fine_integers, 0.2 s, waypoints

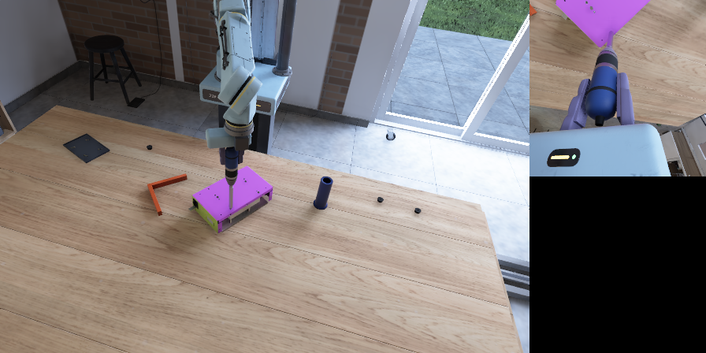R 698 228 265, 0 -1 -100, -49 87 -1, 34. Base. Camera 1325 427 825, -71 -14 -69, -26 96 7
69764,22839,26459,7933,-30393,115,3357,0,0,0

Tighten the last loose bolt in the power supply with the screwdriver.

69693,22813,26153,7930,-30408,141,0,0,3,0
